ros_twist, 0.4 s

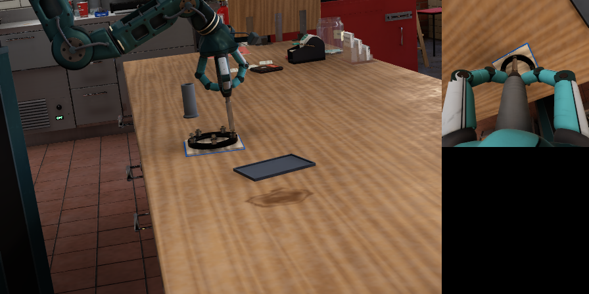R 429 251 896, 4 7 -100, -56 -83 -8, 25, tips 0 -23 136, 17 10 136, -17 10 136. Base. Camera 995 -1219 1194, -36 89 -27, 93 35 -11

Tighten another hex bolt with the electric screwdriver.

twist: {linear: {x: 0.001, y: 0.001, z: -0.007}, angular: {x: 0.01, y: 0.00, z: 0.00}}
gripper: {position: 0.010}
thumb: {thumb_x: 0.000, thumb_y: 0.000, thumb_z: 0.000}
index: {index_x: 0.000, index_y: 0.000, index_z: 0.000}
middle: {middle_x: 0.000, middle_y: 0.000, middle_z: 0.000}
cmd_vel: {linear: {x: 0.000, y: 0.000}, angular: {z: 0.000}}
